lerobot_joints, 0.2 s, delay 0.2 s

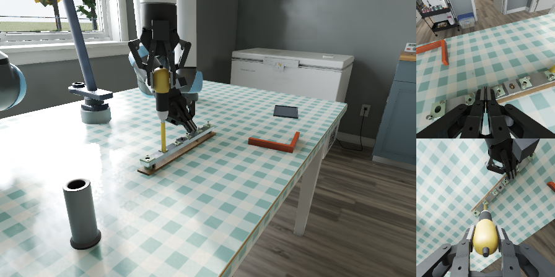R joints 25 -3 112 109 90 -110, 411 -107 220, 1 0 -100, 71 71 1, 36. L joints 48 31 139 214 120 -160, 385 37 55, 77 -11 -63, -23 -97 -11, 2. Camera 843 -585 342, -49 78 -39, 84 54 3
{"right_j1.pos": 25.3, "right_j2.pos": -2.8, "right_j3.pos": 111.9, "right_j4.pos": 109.5, "right_j5.pos": 90.3, "right_j6.pos": -109.7, "right_grip.pos": 42, "left_j1.pos": 48.2, "left_j2.pos": 31.5, "left_j3.pos": 139.2, "left_j4.pos": 213.8, "left_j5.pos": 120.1, "left_j6.pos": -160.4, "left_grip.pos": 2}

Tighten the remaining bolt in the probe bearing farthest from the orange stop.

{"right_j1.pos": 25.2, "right_j2.pos": -2.8, "right_j3.pos": 112.7, "right_j4.pos": 110.5, "right_j5.pos": 90.2, "right_j6.pos": -109.7, "right_grip.pos": 29, "left_j1.pos": 48.0, "left_j2.pos": 32.2, "left_j3.pos": 138.9, "left_j4.pos": 213.9, "left_j5.pos": 120.0, "left_j6.pos": -160.5, "left_grip.pos": 7}
